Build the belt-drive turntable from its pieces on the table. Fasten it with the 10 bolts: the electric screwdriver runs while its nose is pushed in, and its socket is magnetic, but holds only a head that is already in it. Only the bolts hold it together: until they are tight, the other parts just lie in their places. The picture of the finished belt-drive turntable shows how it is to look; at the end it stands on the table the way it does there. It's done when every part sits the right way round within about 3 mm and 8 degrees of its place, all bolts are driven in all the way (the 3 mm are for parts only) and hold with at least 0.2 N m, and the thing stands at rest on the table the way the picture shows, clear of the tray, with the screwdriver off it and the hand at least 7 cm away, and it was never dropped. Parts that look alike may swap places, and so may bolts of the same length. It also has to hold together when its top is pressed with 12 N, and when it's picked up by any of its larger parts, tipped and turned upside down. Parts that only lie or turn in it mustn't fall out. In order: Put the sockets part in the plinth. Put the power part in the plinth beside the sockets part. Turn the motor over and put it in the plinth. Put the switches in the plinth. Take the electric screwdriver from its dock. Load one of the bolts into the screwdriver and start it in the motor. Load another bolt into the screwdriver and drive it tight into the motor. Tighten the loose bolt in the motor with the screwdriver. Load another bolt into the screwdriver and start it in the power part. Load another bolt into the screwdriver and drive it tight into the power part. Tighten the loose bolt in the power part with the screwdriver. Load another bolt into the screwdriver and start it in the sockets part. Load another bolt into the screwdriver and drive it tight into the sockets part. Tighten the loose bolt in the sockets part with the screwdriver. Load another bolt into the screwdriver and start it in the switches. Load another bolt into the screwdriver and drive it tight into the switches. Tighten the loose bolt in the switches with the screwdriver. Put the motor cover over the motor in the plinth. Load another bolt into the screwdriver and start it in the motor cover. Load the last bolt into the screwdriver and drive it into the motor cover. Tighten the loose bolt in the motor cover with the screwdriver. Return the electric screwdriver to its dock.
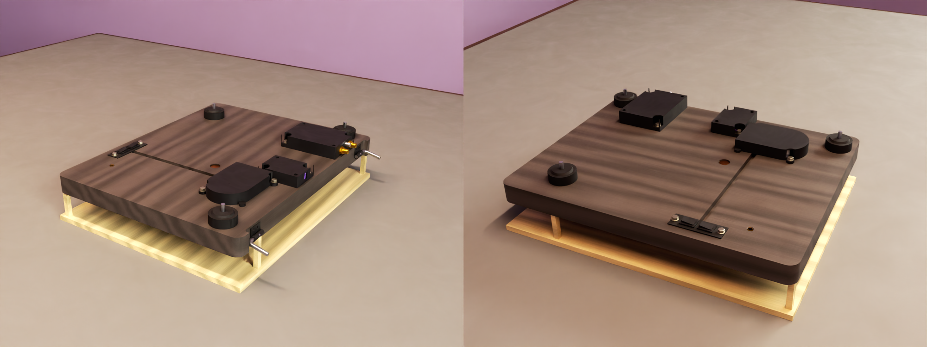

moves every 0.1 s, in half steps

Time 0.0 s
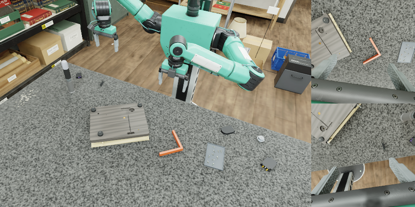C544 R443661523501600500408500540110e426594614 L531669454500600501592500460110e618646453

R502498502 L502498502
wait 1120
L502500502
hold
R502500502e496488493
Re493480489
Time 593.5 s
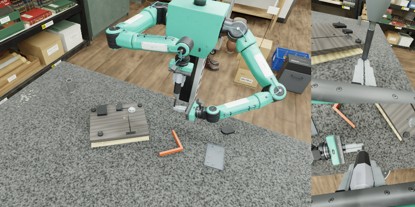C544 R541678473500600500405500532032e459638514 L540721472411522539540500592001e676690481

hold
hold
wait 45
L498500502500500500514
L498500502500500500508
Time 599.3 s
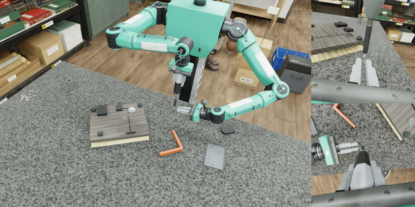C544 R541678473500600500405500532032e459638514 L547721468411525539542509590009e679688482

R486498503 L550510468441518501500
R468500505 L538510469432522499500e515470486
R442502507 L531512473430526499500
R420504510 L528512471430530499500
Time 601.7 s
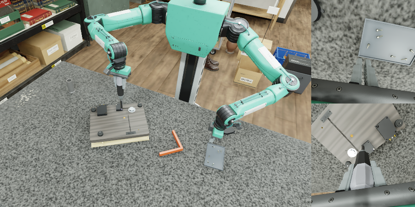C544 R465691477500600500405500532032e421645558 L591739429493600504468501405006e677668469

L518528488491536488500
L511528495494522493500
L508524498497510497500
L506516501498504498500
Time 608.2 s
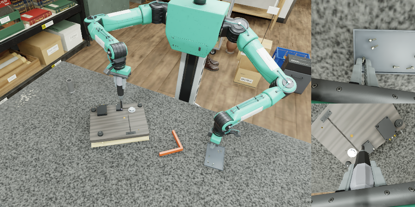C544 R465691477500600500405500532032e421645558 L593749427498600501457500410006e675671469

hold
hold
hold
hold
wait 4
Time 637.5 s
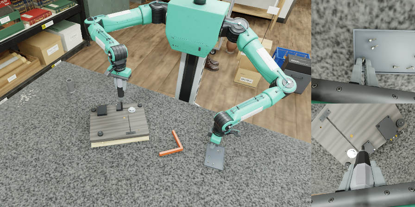C544 R466693477500600501405500532032e421647558 L593749427498600501457500410006e675671469

R500500502
R501504504
R501508504
hold
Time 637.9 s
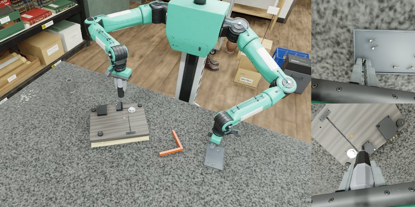C544 R466694478500600500405500532032e421647558 L594749427498600501457500410006e675671469

R500506502
R500506502
hold
hold
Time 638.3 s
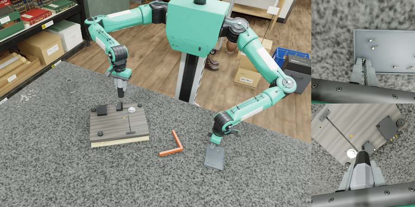C544 R466694477500600500405500532032e421647558 L594749427498600501457500410006e674671469

hold
hold
hold
R500506502
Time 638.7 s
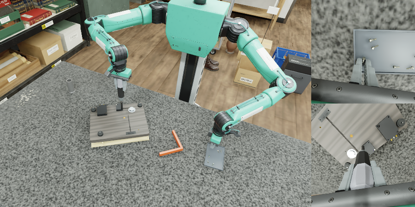C544 R466694477500600500405500532032e421647558 L594749427498600501457500410006e674671469

hold
R500506502
hold
R500506502
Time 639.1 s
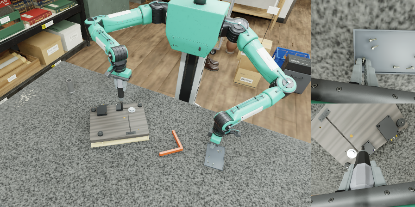C544 R466695477500600500405500532032e421647558 L594749427498600501457500410006e674671469

hold
hold
R500506502
hold
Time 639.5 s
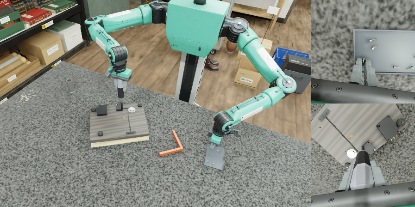C544 R466695477500600501405500532032e421647558 L594749427498600501457500410006e674671469

hold
hold
hold
hold
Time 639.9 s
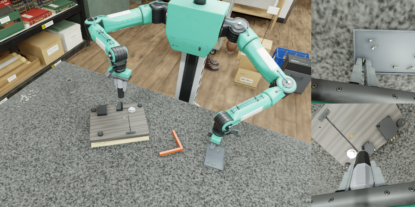C544 R466695477500600501405500532032e421647558 L594749427498600501457500410006e674671469

hold
R500502502
R500496502
R500496502
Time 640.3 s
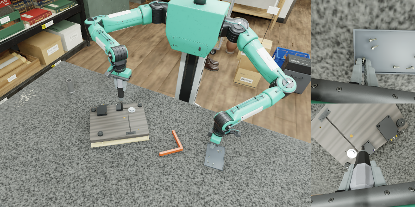C544 R466694477500600501405500532032e421647558 L594749427498600501457500410006e674671469

R501498504
hold
hold
hold
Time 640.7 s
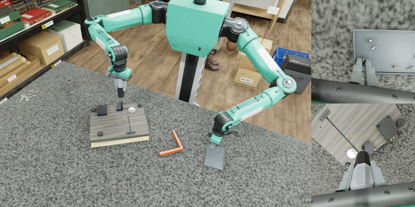C544 R466694478500600500405500532032e421647558 L593749427498600501457500410006e675671469

hold
hold
R500498502
R500488502
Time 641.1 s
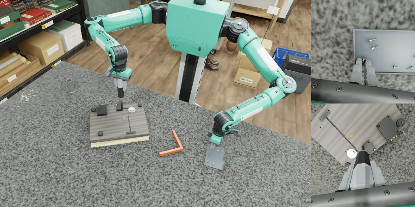C544 R466694477500600500405500532032e421647558 L593749427498600501457500410006e675671469

R498472502
R487464515
R473472533
R464486541
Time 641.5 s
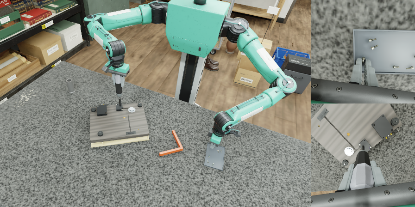C544 R462689481500600500405500532032e419645562 L594749427498600501457500410006e675671469

R465492537
R475498524
R485502514
R494504508
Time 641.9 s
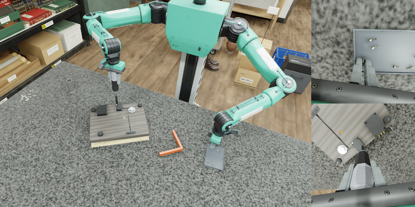C544 R457690485501600500405500532032e417645568 L593749427498600501457500410006e675671469

R497502505
R500500502
R500498502
hold
hold
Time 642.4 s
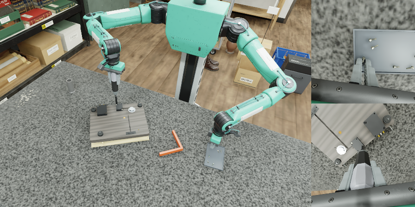C544 R457691486500600500405500532032e417646569 L593749427498600501457500410006e675671469

hold
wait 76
R500496502
R500498502e501494496
R500502502
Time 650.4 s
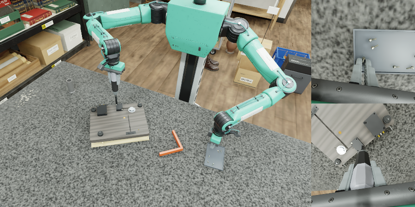C544 R457691486500600500405500532032e416645569 L593749427498600501457500410006e675671469

R500502502
R500502502
hold
R500498502
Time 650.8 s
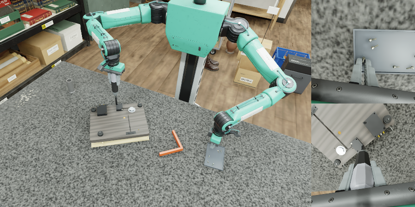C544 R456692486500600500405500532032e416645569 L593749427498600501457500410006e675671469

hold
hold
hold
hold
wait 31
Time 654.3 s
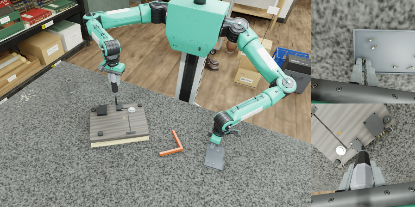C544 R456692486500600500405500532032e416645569 L593749427498600501457500410006e675671469

hold
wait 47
R502498502
R503502503
R503506503
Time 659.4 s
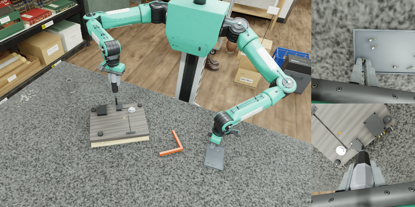C544 R457693486500600500405500532032e416646569 L593749427498600501457500410006e674671469

R500508502
R500508502
hold
hold
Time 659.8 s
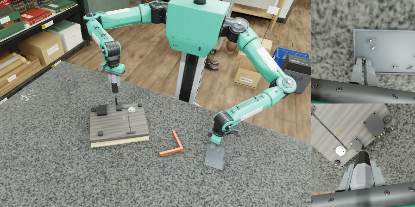C544 R457694486500600500405500532032e417646569 L594749427498600501457500410006e674671469

R500502502
hold
R500504502
hold
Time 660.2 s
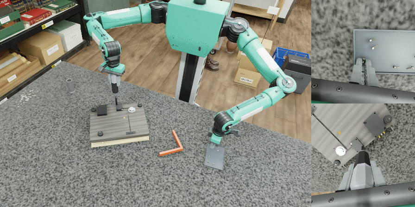C544 R457694486500600500405500532032e417646569 L594749427498600501457500410006e674671469

hold
hold
R500504502
R500506502
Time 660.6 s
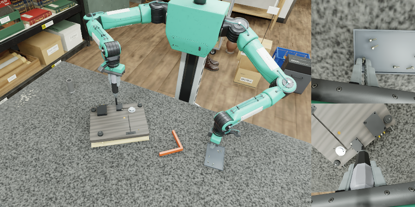C544 R457694486500600500405500532032e417646569 L594749427498600501457500410006e674671469

hold
R500506502
hold
R501506504
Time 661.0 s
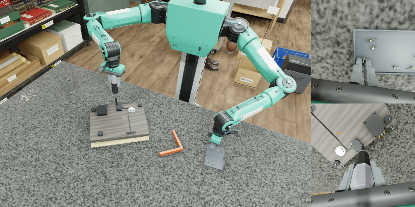C544 R457694486500600501405500532032e417646569 L594749427498600501457500410006e674671469

hold
hold
R500504502
hold
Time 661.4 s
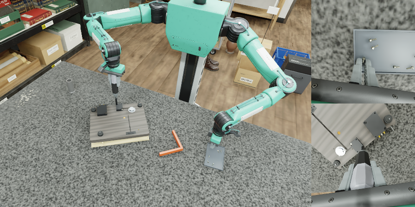C544 R457694486500600500405500532032e417646569 L594749427498600501457500410006e674671469

hold
R500504502
hold
hold
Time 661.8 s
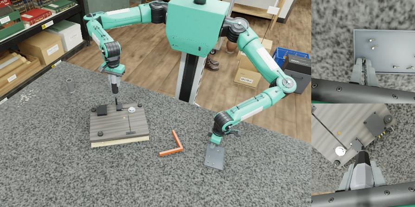C544 R457695486500600500405500532032e417646569 L593749427498600501457500410006e674671469

R500504500
hold
R500504502
hold
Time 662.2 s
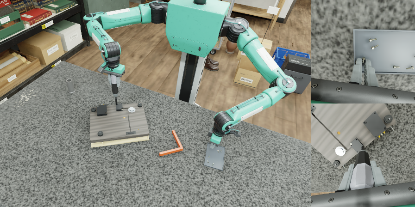C544 R457695486500600501405500532032e417646569 L594749427498600501457500410006e674671469

hold
R500504502
hold
R500502502
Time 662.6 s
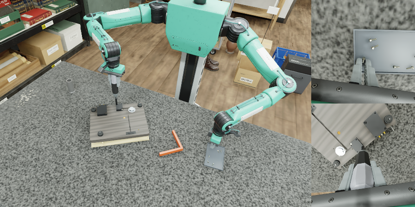C544 R457695486500600501405500532032e417646569 L594749427498600501457500410006e674671469

R500496502
R500494502
R500496502
hold
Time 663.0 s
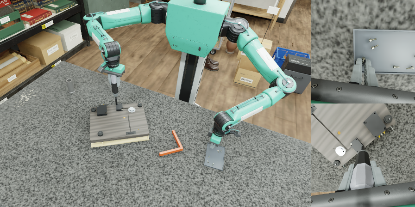C544 R457694486501600501405500532032e417646569 L593749427498600501457500410006e674671469

hold
hold
hold
hold
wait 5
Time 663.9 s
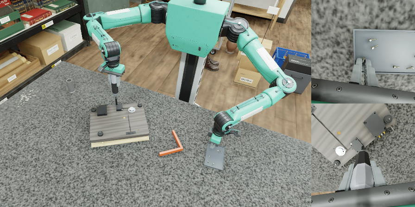C544 R457694486501600501405500532032e417646569 L593749427498600501457500410006e674671469

hold
hold
hold
hold
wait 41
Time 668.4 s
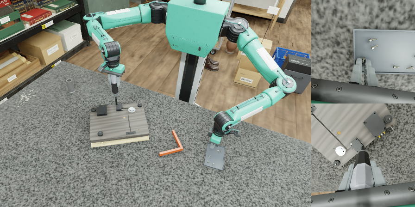C544 R457694486501600501405500532032e417646569 L593749427498600501457500410006e674671469

L500498502500500500494
hold
hold
hold
R502488502
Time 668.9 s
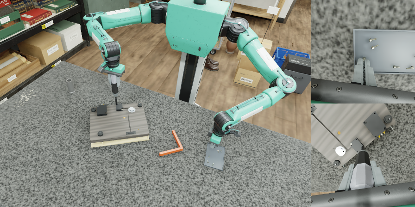C544 R457694486501600501405500532032e417646569 L593749427498600501457500410001e674671469

R502474502
R506460501 L500488502
R516454500 L503472503
R542460497 L499454506500492502500
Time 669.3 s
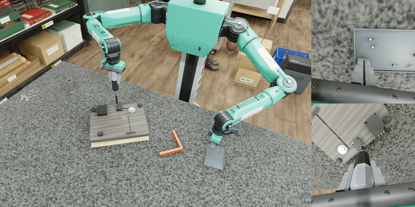C544 R458688485500600500405500532032e417644568 L593746427498600501457500410001e675670469

R574472491 L492438512504482507500
R599482486e526494435 L484440520509466512500
R609484483 L473462527515446519500
R611484483 L464482533519434522500
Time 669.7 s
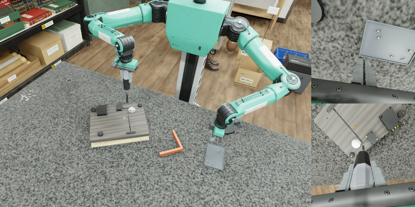C544 R476684483500600500405500532032e422643556 L590736431489599505480503402001e678667470

R608486486 L463492535523432521500
R608484486e546494422 L461488537527432520500
R610484487498500500500 L462490539531432520500
R610484487 L462492539535434517500
